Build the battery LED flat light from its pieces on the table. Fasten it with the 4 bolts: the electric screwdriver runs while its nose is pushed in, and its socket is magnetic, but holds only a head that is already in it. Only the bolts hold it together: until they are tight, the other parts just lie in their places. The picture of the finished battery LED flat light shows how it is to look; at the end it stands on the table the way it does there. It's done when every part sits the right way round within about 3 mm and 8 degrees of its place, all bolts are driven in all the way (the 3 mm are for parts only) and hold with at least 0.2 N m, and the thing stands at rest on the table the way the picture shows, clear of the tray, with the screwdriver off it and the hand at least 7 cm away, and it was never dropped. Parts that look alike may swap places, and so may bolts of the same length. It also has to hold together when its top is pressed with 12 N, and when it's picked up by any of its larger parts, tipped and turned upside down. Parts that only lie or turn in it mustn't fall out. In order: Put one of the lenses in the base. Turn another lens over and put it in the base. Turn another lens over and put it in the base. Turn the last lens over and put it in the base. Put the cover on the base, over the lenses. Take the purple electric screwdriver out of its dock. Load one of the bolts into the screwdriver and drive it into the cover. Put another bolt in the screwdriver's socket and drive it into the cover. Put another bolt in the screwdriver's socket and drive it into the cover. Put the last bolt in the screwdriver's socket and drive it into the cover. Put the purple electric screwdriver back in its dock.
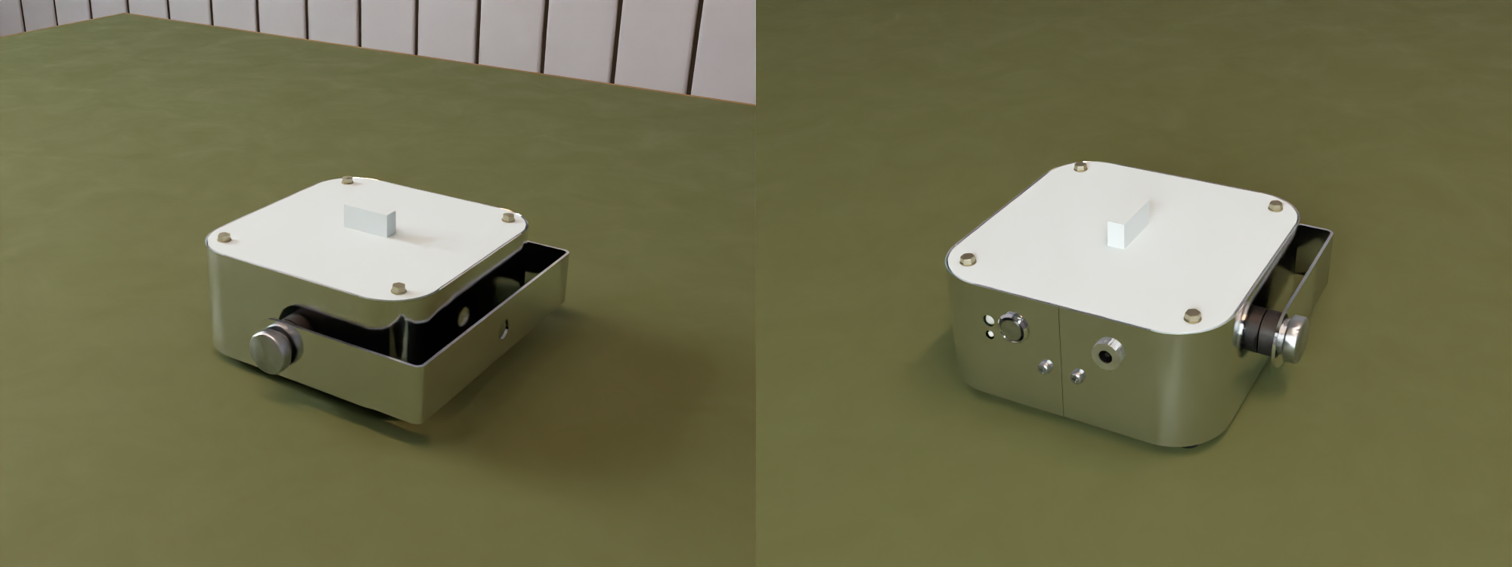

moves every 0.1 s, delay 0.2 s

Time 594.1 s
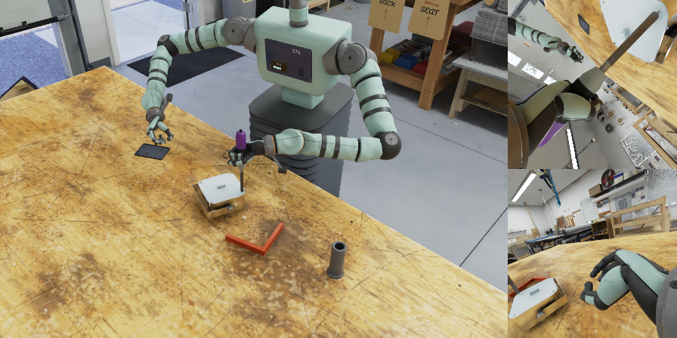C538 R428723573571545446447484417005t515527590i515552592m505537563e417683686 L481706522430507429571498430000t530445586i516470560m504472559e601701538

hold
hold
hold
hold
Lm500491489
hold
hold
hold
hold
hold
hold
hold
Lm499491489
hold
hold
hold
hold
Lm500491489
hold
hold
Lm501491489
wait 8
Li502491484
hold
Lm500491489
hold
hold
hold
hold
hold
hold
Lm499491489
hold
hold
hold
hold
Lm500491489
hold
hold
hold
Lm501491489
hold
R499500505502501502500 L501499501
R496504514506503505500 L501500501
R494507521510505509500 L502500501i501491483
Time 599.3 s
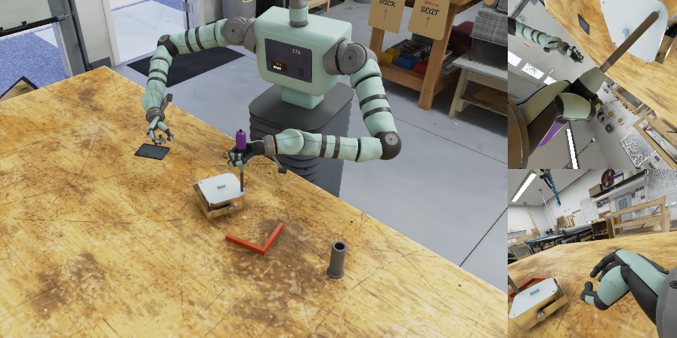C538 R428723574571546446447485417005t515527590i515552592m505537563e417683686 L481706522430507429571498430000t530445586i517470560m505472559e601701538

R492508526515506513500 L502500501
R491508528518507515500 L501501501
R491507527518508516500 L501502500
R490505526518509516500 L501503500m500491489
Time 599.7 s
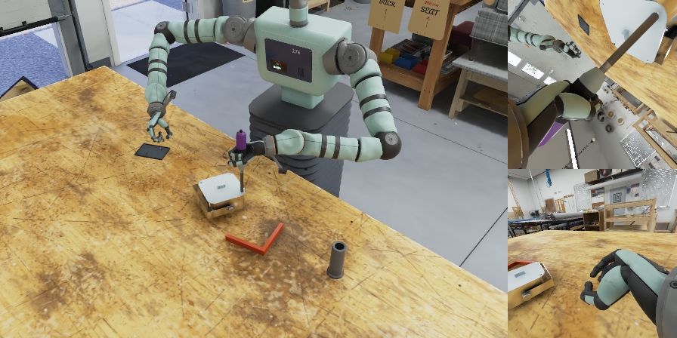C538 R425728583558565451442491419005t515527590i515552592m505537563e415671689 L481706522430507429571498430000t530445586i516470560m505472559e601701538

R489501526518509516500 L501503500
R491502526519508516500
R492506525520508516500
R492511523520508516500 L501502500
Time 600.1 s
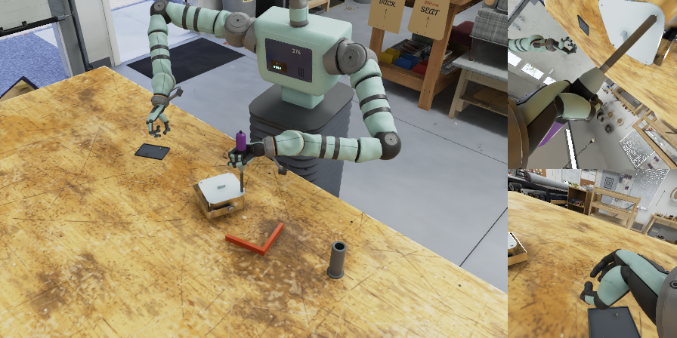C538 R419731595535587464432497426005t515527590i515552592m505537563e415650686 L480707522430508429571498430000t530445586i516470560m505472559e601702538

R491517523519507516500 L502502500
R491523521517507514500e495506480
R492528518514506512500 L501501501
R495528513509504508500
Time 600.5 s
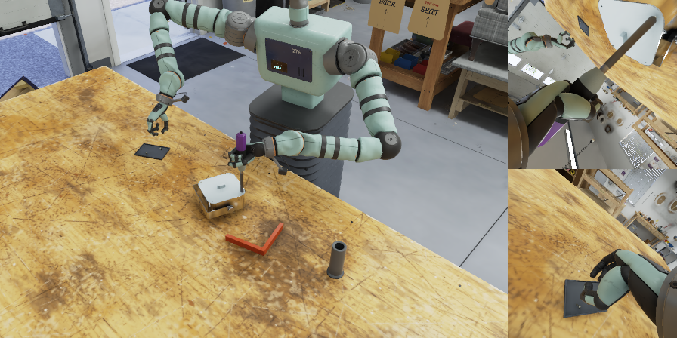C538 R414738606511599488424500435005t515527590i515552592m505537563e414646683 L481707522430508429571498430000t530445586i516470560m505472559e601701538

R500522507504501504500
R502513502
L502501500
hold
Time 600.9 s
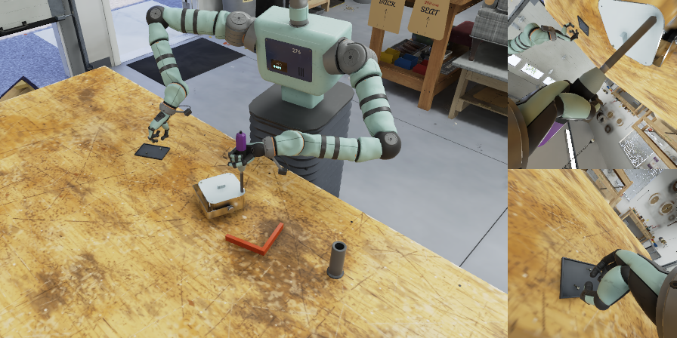C538 R412749612501600499421500438005t515527590i515552592m505537563e412652676 L481707522430508429571498430000t530445586i516470560m505472559e601701539

hold
hold
L502501501i502491484
hold
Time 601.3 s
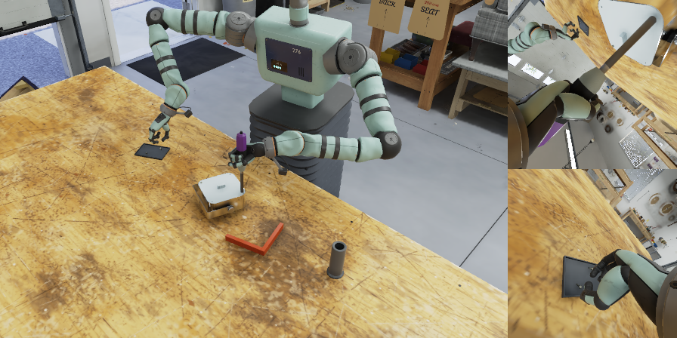C538 R412750612501600499421500438005t515527590i515552592m505537563e412653676 L481707522430508429571498430000t530445586i516470560m505472559e601701539

hold
L501501500
L501502500
hold
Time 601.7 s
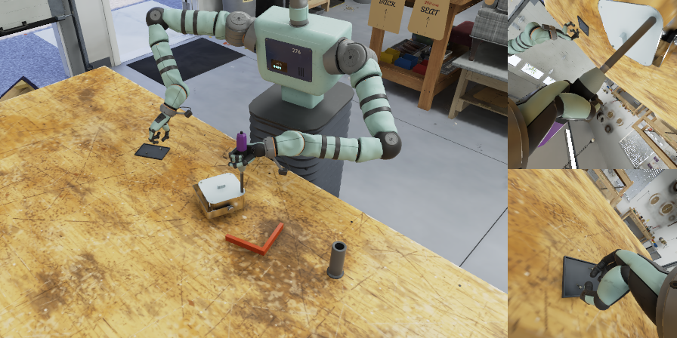C538 R412750612501600499421500438005t515527590i515552592m505537563e412653676 L481707522430508429571498430000t530445586i516470560m505472559e601702539

L501502501
hold
hold
L501502500
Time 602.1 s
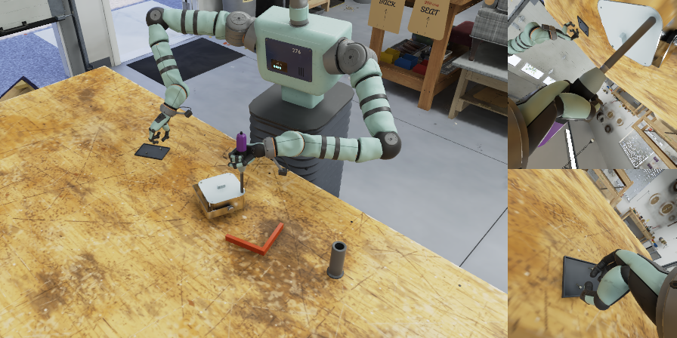C538 R412750612501600499421500438005t515527590i515552592m505537563e412653676 L481708522430508429571498430000t530445586i516470560m505472559e601702539

hold
hold
hold
hold
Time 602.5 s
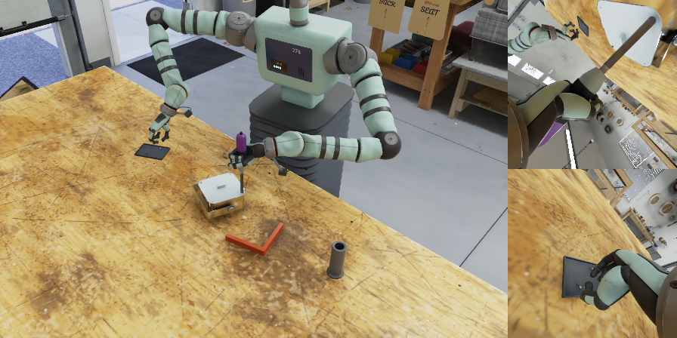C538 R412750612501600499421500438005t515527590i515552592m505537563e412653676 L481708522430508429571498430000t530445586i516470560m505472559e601702539

L501502501m500490489
hold
hold
hold
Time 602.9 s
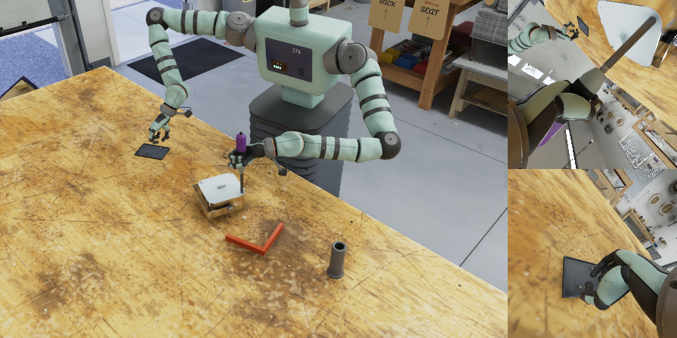C538 R412750612501600499421500438005t515527590i515552592m505537563e412653676 L481708522430508429571498430000t530445586i516470560m505472559e601702539

hold
hold
hold
hold
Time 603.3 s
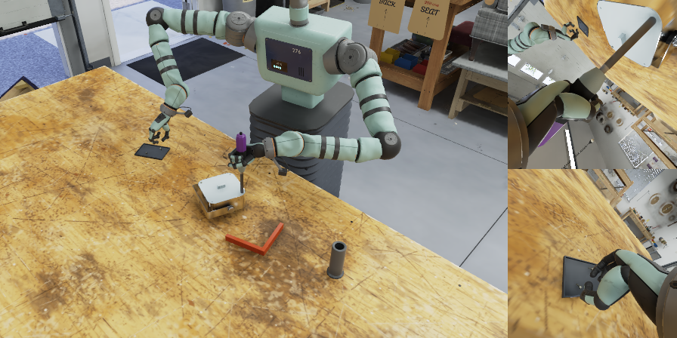C538 R412750612501600499421500438005t515527590i515552592m505537563e412653676 L481708522430508429571498430000t530445586i516470560m504472559e601702539

hold
hold
hold
hold
hold
hold
hold
hold
Lm500490490
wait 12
Lm501491489
hold
hold
hold
hold
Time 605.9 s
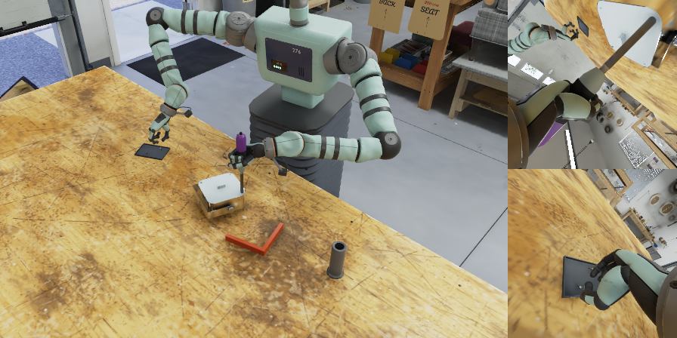C538 R412750612501600499421500438005t515527590i515552592m505537563e412653676 L481708522430508429571498430000t530445586i516470560m505472559e601702539

hold
hold
hold
Li502491483
hold
hold
hold
hold
hold
Lm500490489
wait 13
R501500500500501500500
R501502501 L501500501
R501505500500502500500 L501497501
R501509499500504500500e498506488 L501494501
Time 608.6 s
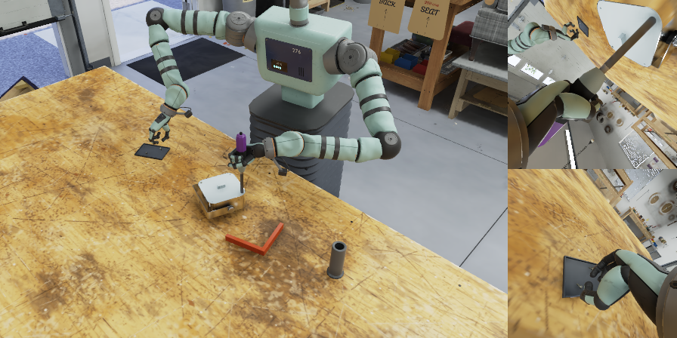C538 R412750612501600499421500439005t515527590i515552592m505537563e412653675 L481708522430508429571498430000t530445586i517470560m505472559e601702539

R501511499500505500500 L501490501
R502512500500505500500 L501484500
R502509501 L501478502
R502506502 L502482504
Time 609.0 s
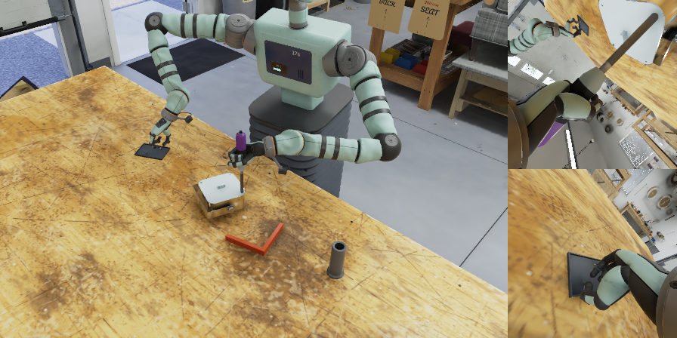C538 R412755611501600499417501444005t515527590i515552592m505537563e411656672 L480706522430507429571498430000t530445586i517470560m505472559e601702538

R501503502 L502487503
R501502501
L501497500
hold
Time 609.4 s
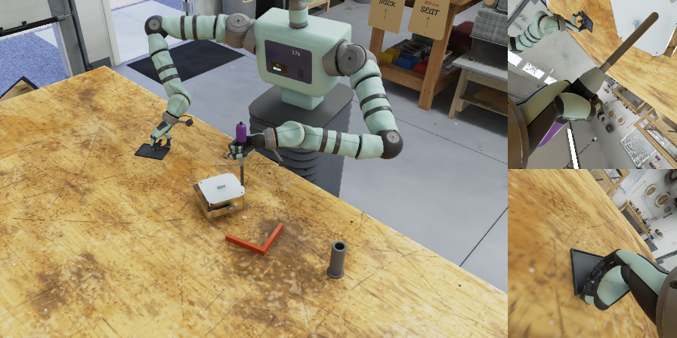C538 R412758611501600499417500445005t515527590i515552592m505537563e411658670 L481699523430507429571498430000t530445586i517470560m505472559e601699536

R501500501500501500500t500503501i500497500 L501498501500500500500i501491484
Rt500505501i501495500
Rt500505500i501495500
Ri500495500 Lm499490489
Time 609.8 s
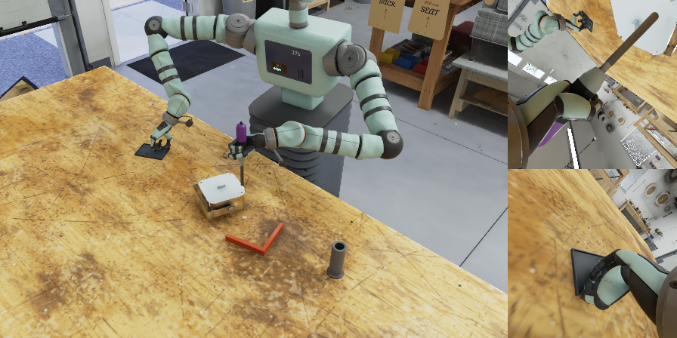C538 R412759611501600499416500446002t515529590i515550592m505537563e411659670 L481699523430507429571498430000t530445586i516470560m505472559e601698536

Rt499503500i500495499
hold
Rt500503500
Rt500500499
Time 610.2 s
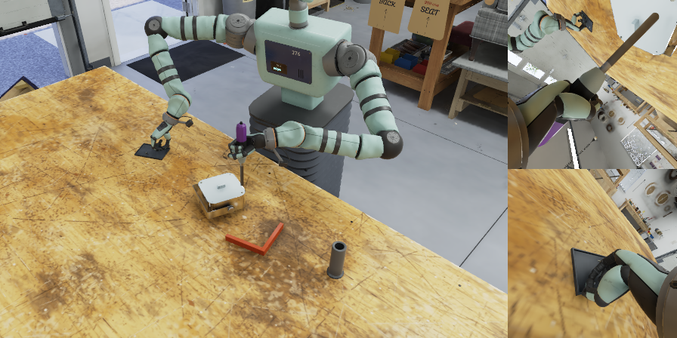C538 R412759611501600499416501446000t515533590i516544592m505537563e411659670 L481699523430507429571498430000t530445586i516470560m504471559e601699536

Rt500500499m500500498 Lm500490489
hold
Rm500500498
Rm500500498 Lm501490489
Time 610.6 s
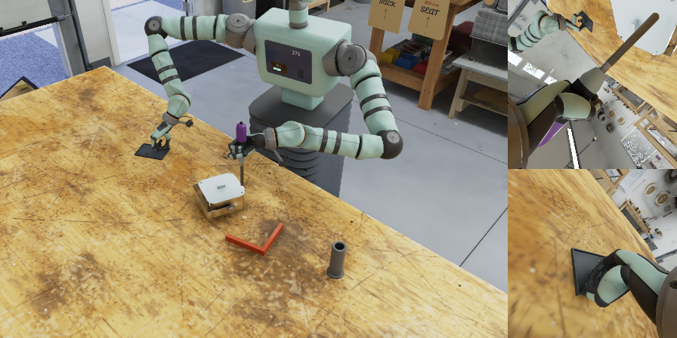C538 R412759611501600499416500446000t515533590i516544592m505537562e411659670 L481699523430507429571498430000t530445586i516470560m504471559e601699536

hold
R501497501
R500496501
R500495501t500501499
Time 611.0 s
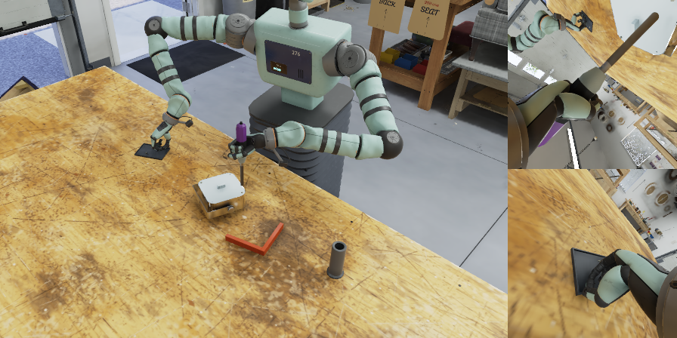C538 R412759611501600499416501446000t515533590i516544592m505537559e411659670 L481699523430507429571498430000t530445586i516470560m505471559e601699536

R500495501
hold
hold
hold
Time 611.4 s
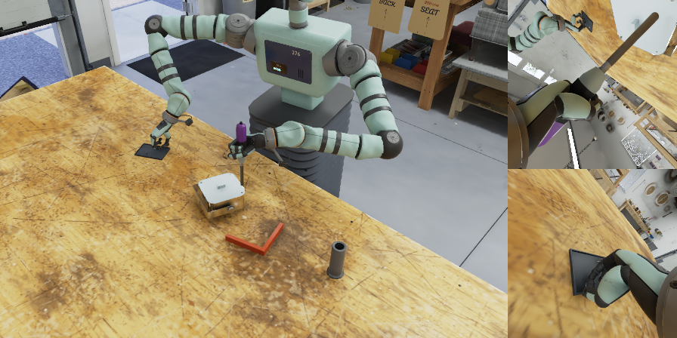C538 R412757612501600499416501446000t515532590i516544592m505537559e411658671 L481699523430507429571498430000t530445586i516470560m505471559e601699536

hold
hold
R501498501 Li502491483
hold
hold
hold
Lm499490489
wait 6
Lm501491489
R501495501500503500500
R501491501500506500500
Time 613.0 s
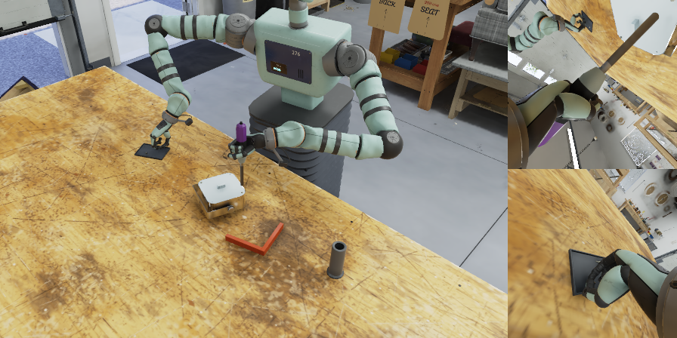C538 R412757612501600499416500446000t515532590i516544592m505537559e411658671 L481699523430507429571498430000t530445586i517470560m504471559e601699536

R501493500500510501500
R501496500500514500500t501501500
R501498501500516500500
R502499500500516500500e501504484
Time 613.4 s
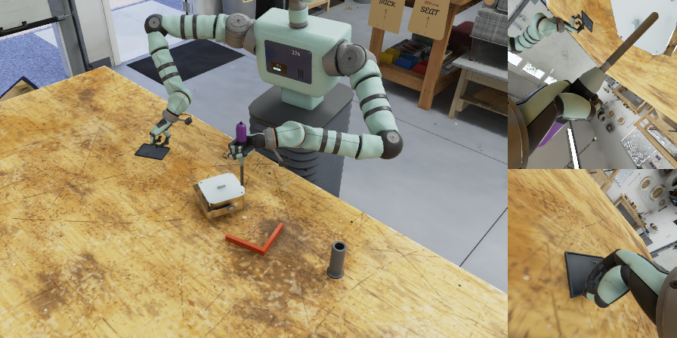C538 R412755611501600499412500453000t515532590i516544592m505537559e411657670 L481699523430506429571498430000t530445586i517470560m505472559e601699536

R502500501501516500500
R501501501501514501500 L501498501
R501505500500510501500
R501506499500505500500
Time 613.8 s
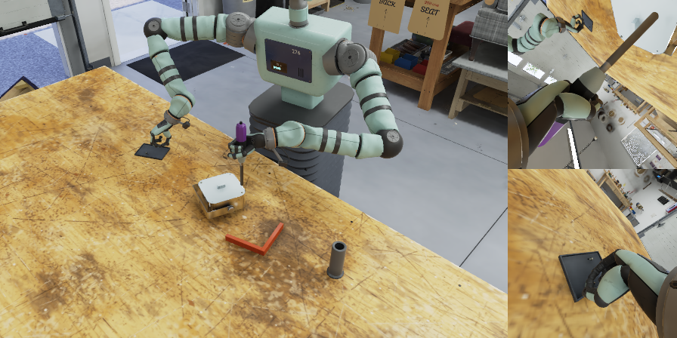C538 R412755611501600499403501476000t515532590i516544592m505537559e411659665 L481699523430506429571498430000t530445586i517470560m505472559e601698536

R501505500500502500500 Lm499490489
R501502501
R501500501
hold
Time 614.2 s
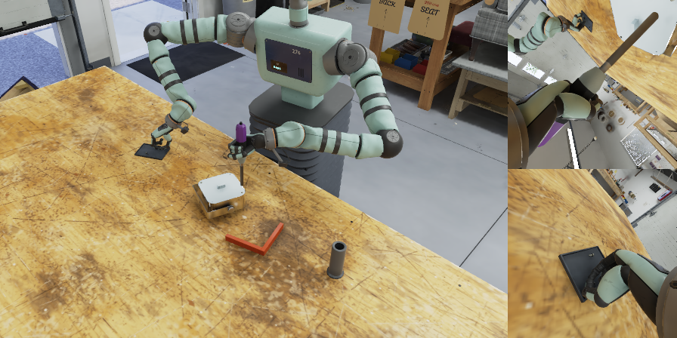C538 R412758611500600499401500486000t515532590i516543592m505537559e411662661 L481699523430507429571498430000t530445586i517470560m505472559e601698536

hold
Rt500499500i500501500
hold
Rt500497500i500503500 Lm501491489
Rt500495500i499507500m500500501 Li501491484
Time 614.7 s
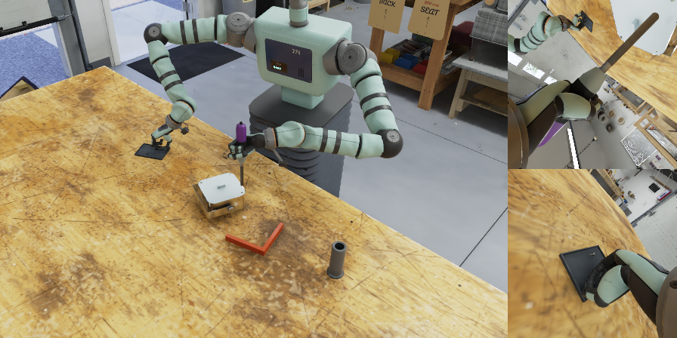C538 R412759611500600499401500486000t515532590i516544592m505537559e411662661 L481699523430507429571498430000t530445586i517470560m504471559e601698536

Ri499507500m500500502
hold
Rm500500502
hold
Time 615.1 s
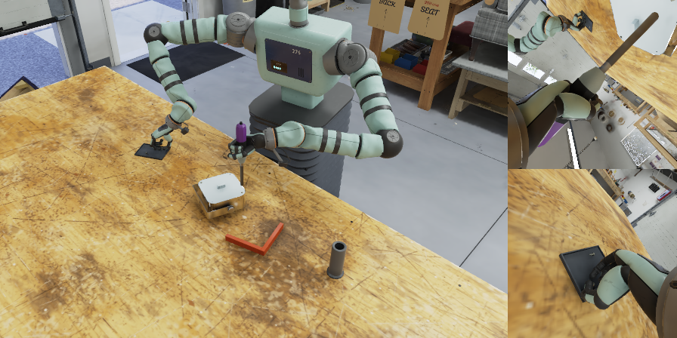C538 R412759611500600499401500486002t515528590i515549591m505537560e411662661 L481699523430507429571498430000t530445586i516470560m505472559e601698536

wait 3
R501496500
R501494500
R500493501 Lm500490489
R500493501
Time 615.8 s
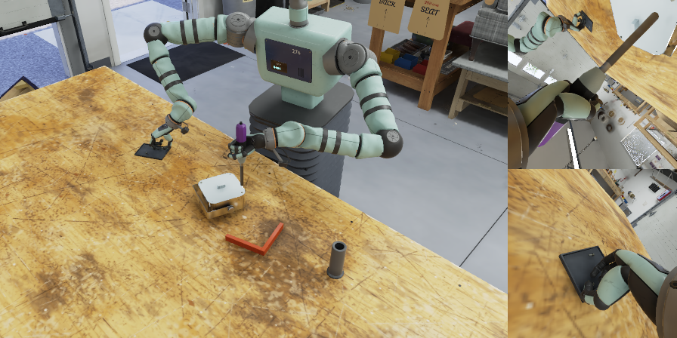C538 R412758611500600499401500486005t515527590i515552592m505536562e411662661 L481699523430507429571498430000t530445586i516470560m505472559e601698536

R501495500500498500500
R501497501499494500500
R501497501499489499500 Lm499491489
R501495501498484499500
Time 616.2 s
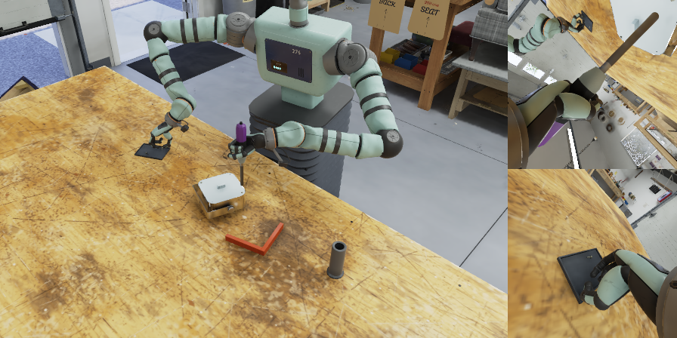C538 R412756611500600499401500483005t515527590i515552592m505536562e411661662 L481699523430507429571498430000t530445586i516470560m505471559e601698536

R501494500497479499500e500491516
R500495500497475499500
R500495500497474498500
R500495500497474498500t499500500
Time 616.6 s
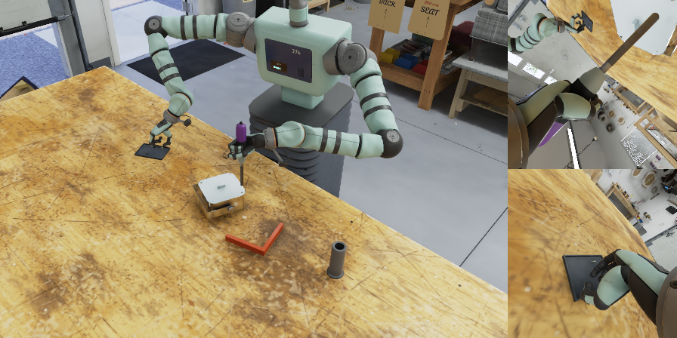C538 R412755610502600496409500458005t515527590i515552592m505536562e411658668 L481699523430506429571498430000t530445586i516470560m504472559e601698536

R500495500497474498500 Lm500491489
R499495500498474497500
R499494500498474497500
R500494500497474497500e502492507 Lm501491489
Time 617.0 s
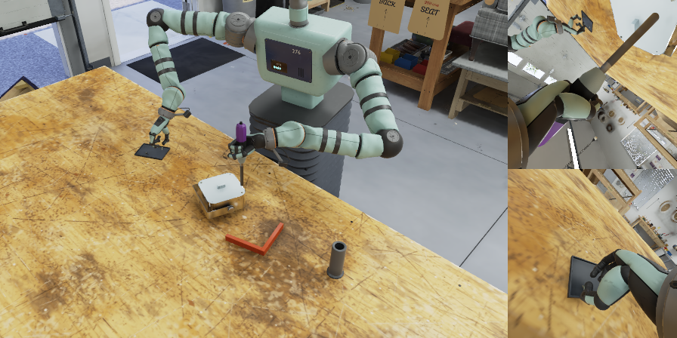C538 R412753610507600495433501426005t514527590i515552592m505536562e412654677 L481699523430507429571498430000t530445586i516470560m504472559e601698536

R500494499498474497500 Li502491483
R500495499499474497500
R500495499499474496500
R499495499499474496500
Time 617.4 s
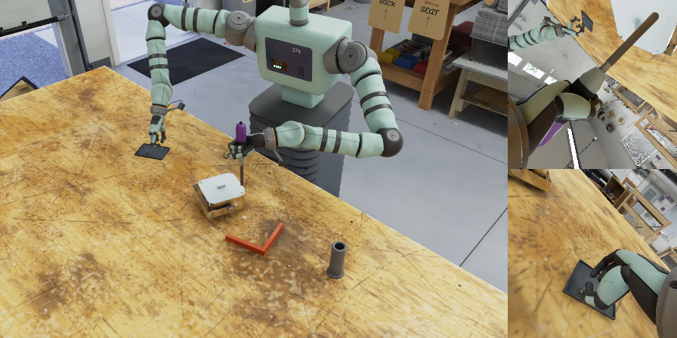C538 R412752610513599496467501406005t514527590i515552592m505536562e413650681 L481699523430506429571498430000t530445586i516470560m505472559e601697537

R499495499500474497500
R501495500500474497500
R501495499500474496500
R502495498501474496500
